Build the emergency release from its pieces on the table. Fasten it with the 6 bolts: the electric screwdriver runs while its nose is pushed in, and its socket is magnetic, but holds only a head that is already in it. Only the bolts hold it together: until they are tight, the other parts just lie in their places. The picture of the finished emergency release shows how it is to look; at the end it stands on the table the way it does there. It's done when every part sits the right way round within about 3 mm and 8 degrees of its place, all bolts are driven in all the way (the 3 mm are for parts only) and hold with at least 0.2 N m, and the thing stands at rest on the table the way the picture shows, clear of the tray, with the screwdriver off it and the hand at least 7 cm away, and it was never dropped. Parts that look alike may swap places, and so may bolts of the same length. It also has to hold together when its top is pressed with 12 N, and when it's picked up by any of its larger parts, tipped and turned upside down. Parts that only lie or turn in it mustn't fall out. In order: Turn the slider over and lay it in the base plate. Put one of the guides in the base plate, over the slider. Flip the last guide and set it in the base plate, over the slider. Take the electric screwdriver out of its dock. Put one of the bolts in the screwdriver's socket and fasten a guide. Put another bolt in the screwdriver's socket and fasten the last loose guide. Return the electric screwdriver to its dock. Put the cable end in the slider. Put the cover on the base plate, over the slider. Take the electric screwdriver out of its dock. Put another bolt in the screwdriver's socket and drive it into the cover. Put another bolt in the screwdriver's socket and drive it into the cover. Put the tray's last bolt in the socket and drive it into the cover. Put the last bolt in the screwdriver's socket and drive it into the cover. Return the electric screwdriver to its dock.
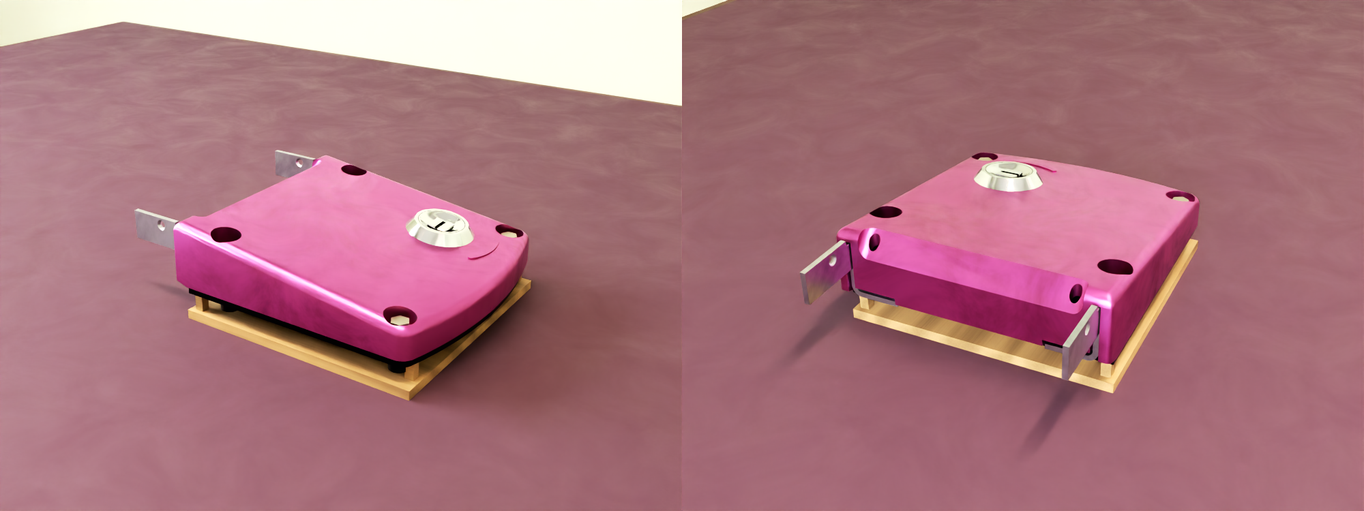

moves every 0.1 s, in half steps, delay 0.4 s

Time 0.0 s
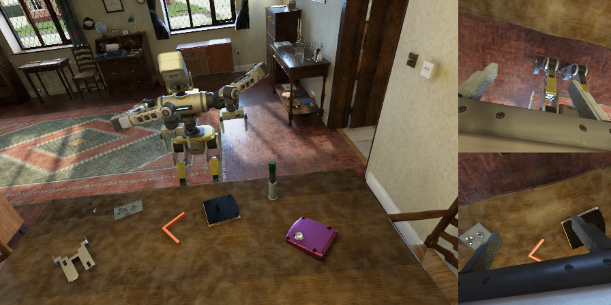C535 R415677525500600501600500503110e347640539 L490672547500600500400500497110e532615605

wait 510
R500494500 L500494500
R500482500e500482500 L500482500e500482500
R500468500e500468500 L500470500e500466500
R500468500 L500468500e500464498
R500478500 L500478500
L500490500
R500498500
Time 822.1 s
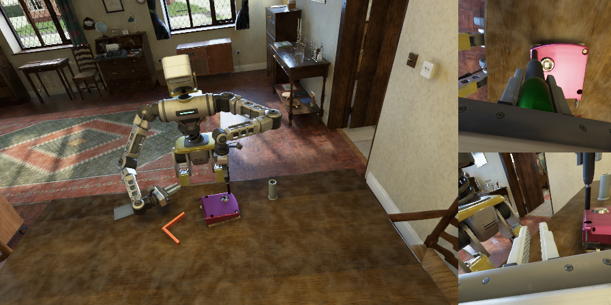C535 R411718500578503563563500422017e339697528 L475703497501600500501500400034e538651531

hold
hold
hold
hold
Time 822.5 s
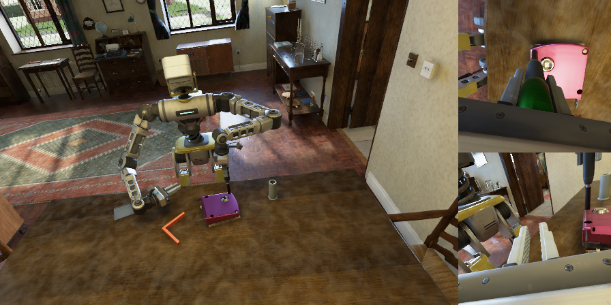C535 R411718500578503563563500422017e339697528 L475703497501600500501500400034e538651531

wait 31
R500500500500500500520 L502512500
R502502498497502504500 L502502500
R507504497494504509500 L502488502
R513506494491506517500 L502462502
R518508493488508524500 L500432502
R519508493483510527500 L506418501
R522510492482510531500 L517426497
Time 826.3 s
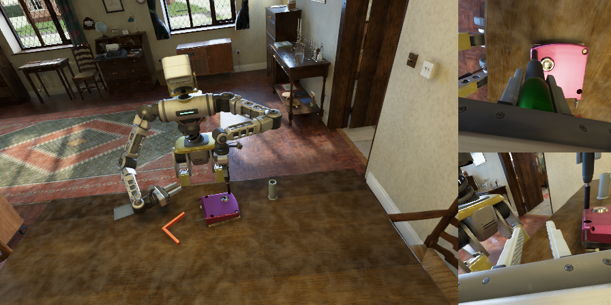C535 R412719500579506561562501421037e338697529 L475702497501600500501500400034e538651531

R524512490482510533500 L521442494
R524512490482512531500 L519458493500498500500
R522510490480512531500 L513476496
R520510491482510531500
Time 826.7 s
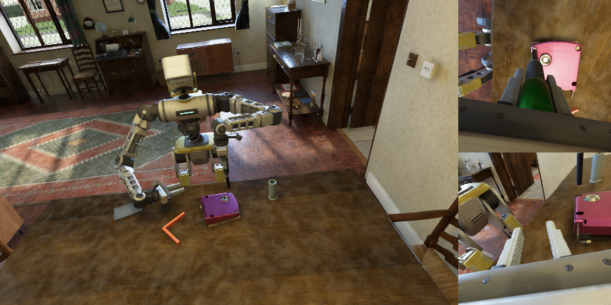C535 R416721498579529554556504417037e335694528 L477687498501600500501500400034e539645531

R520508489482510531500
R518506489482512533500
R518506489480512533500
R520506489480512531500
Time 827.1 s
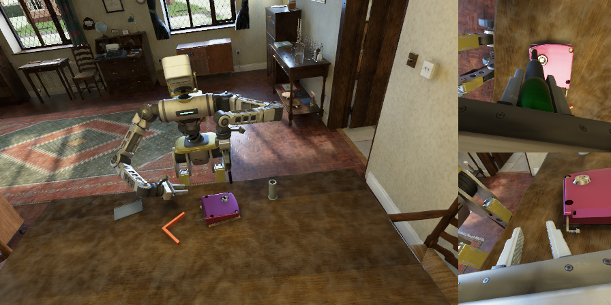C535 R421723496573554543548505413037e333690526 L479681497500600500502500400034e540642532

R520506489482510531500
R520504489482510531500
R518504489482512533500
R518506489482512533500
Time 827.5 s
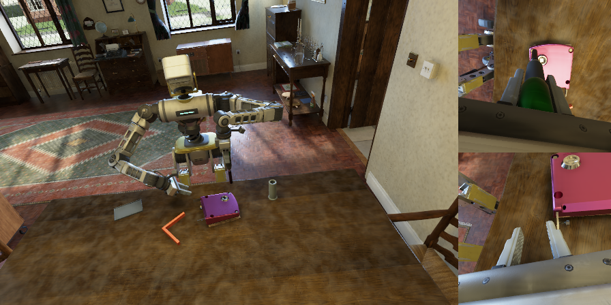C535 R425724494560575528540503408037e334687521 L479682497501600500502500400034e540642532

R517506487482510531500
R516504489482510531500
R516502491480510533500
R518502491480510533500
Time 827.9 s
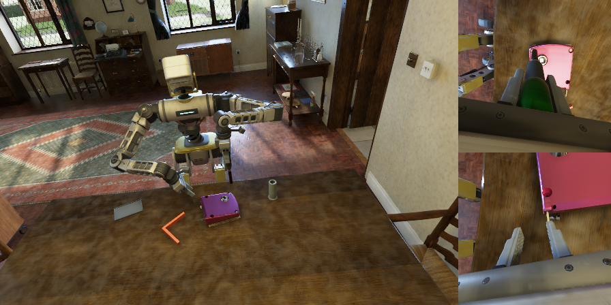C535 R429725492544589515533500406037e339684516 L479682497501600500502500400034e540642532

R516502491482510531500
R514500490485510528500
R510508492488508520500
R505518495
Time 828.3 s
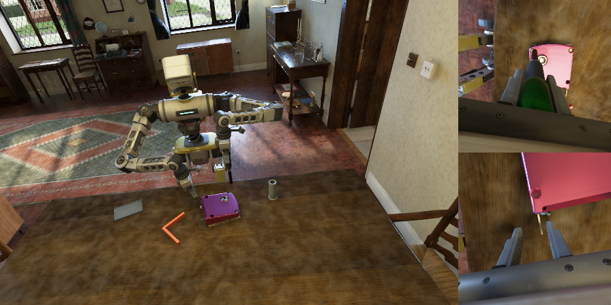C535 R433726489519598497526492404037e353681507 L479682497501600500502500400034e540642532

R500518498
R500508500500500500500
R500502500
hold
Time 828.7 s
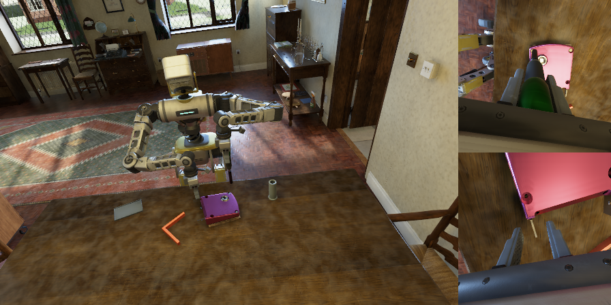C535 R435728487503599488522488403037e362680504 L479682497501600500502500400034e540642532

hold
hold
hold
hold
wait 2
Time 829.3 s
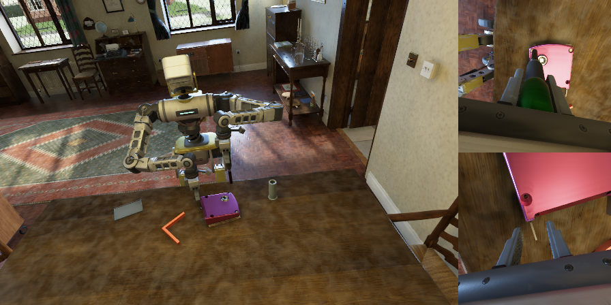C535 R435729487503599488522488403037e362680505 L479682497501600500502500400034e540642532

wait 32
R500502498
R499508496
R497512495
R496512497
R498510498
hold
R500502500
hold
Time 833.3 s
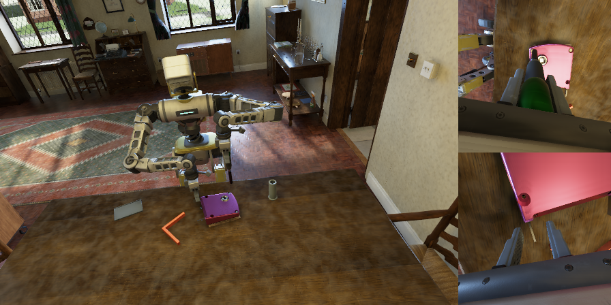C535 R435731486503599489522488403037e362680505 L479682497501600500502500400034e540642532

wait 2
R500506500
R498510500
R498512500
R500512500
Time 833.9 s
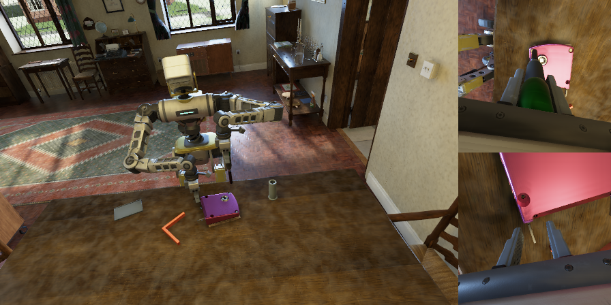C535 R435732486503599488522488403037e362681505 L479682497501600500502500400034e540642532

R502512500
R502510498
R502510498
R500510500
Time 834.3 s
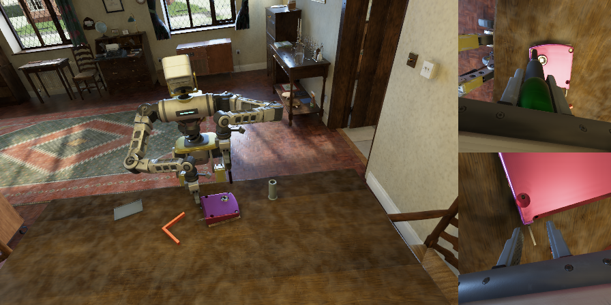C535 R434734486503599489522488403037e362681505 L479682497501600500502500400034e540642532

R500510500
R500510498
R503510496
R502512498
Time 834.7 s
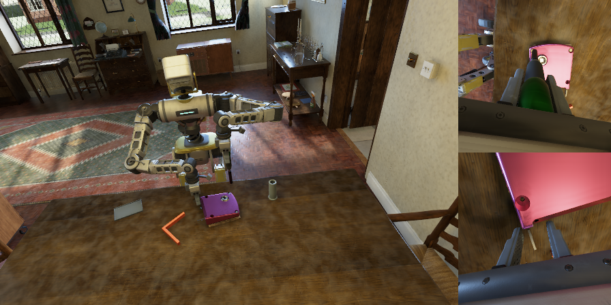C535 R435737486503599489522488403037e362682506 L479682497501600500502500400034e540642532

R500512500
R500512500
R500512500
R500512500
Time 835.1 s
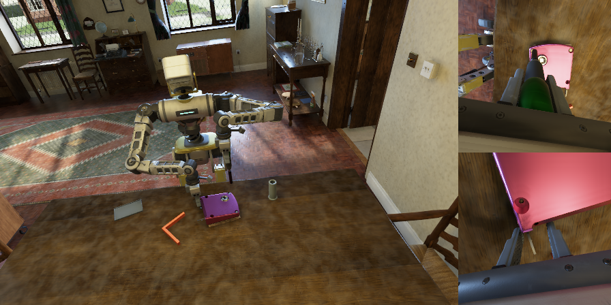C535 R435739485503599489522488403037e363683506 L479682497501600500502500400034e540642532

R500510500
R500510498
R500512498
R498512498
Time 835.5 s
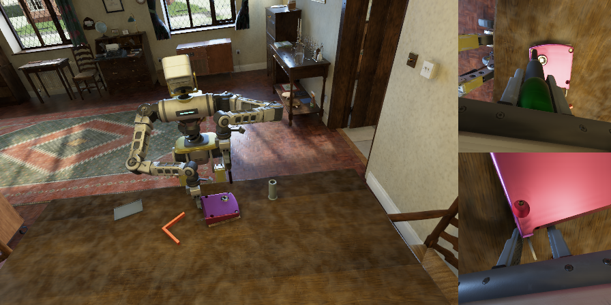C535 R435742485503599488522488403037e363684507 L479682497501600500502500400034e540642532

hold
hold
hold
hold
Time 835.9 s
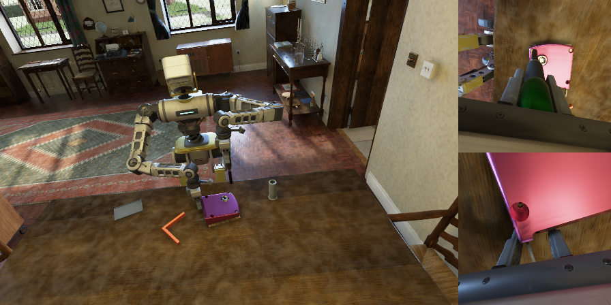C535 R435744485503599489522488403037e363685507 L479682497501600500502500400034e540642532

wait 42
R500502500
hold
R500504500
R500504498
R500504498
R500504500
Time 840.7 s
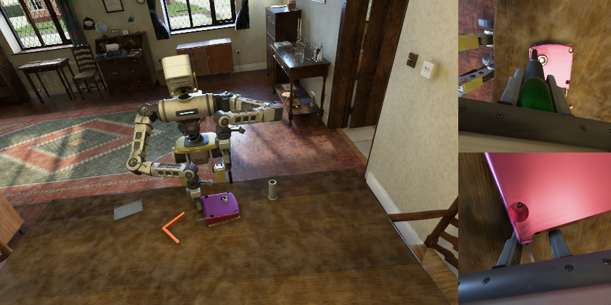C535 R435745485503599488522488403037e363685507 L479682497501600500502500400034e540642532

hold
R498504500
R498504498
R498504498
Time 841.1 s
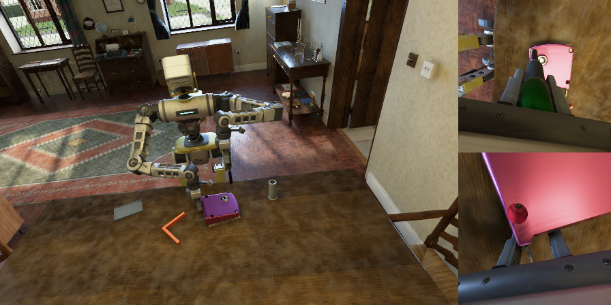C535 R435745484503599488522488403037e363685507 L479682497501600500502500400034e540642532

R500502500
R502502500
R502502500
R500504500
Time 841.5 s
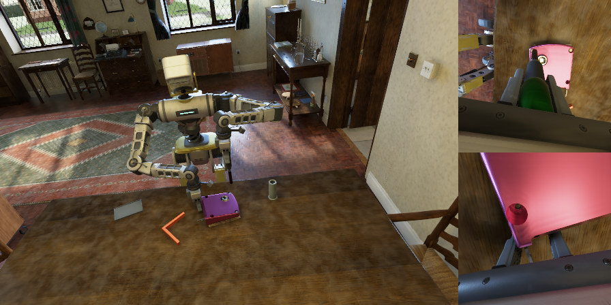C535 R435746484503599488522488403037e363685508 L479682497501600500502500400034e540642532

hold
R498506500
hold
R500500500
hold
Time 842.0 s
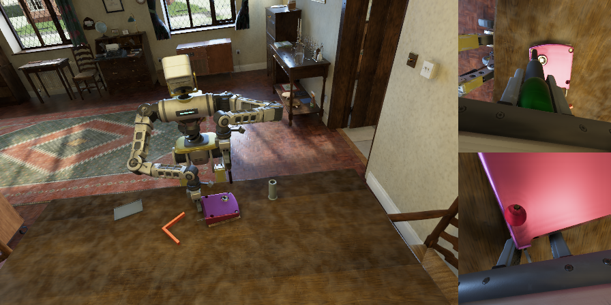C535 R435747484503599489522488403037e364686508 L479682497501600500502500400034e540642532

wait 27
R498500500500500500496
hold
R500500500500500500496
hold
R500500500500500500496
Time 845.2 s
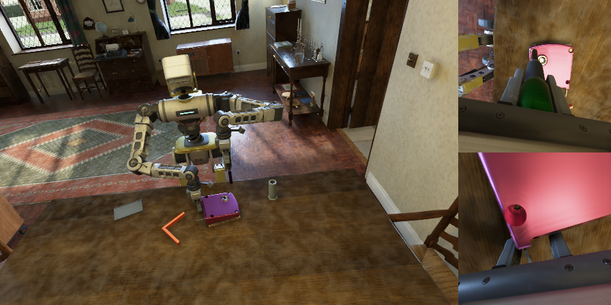C535 R435747484503599488522488403033e363686508 L479682497501600500502500400034e540642532

hold
R500500500500500500496
hold
hold
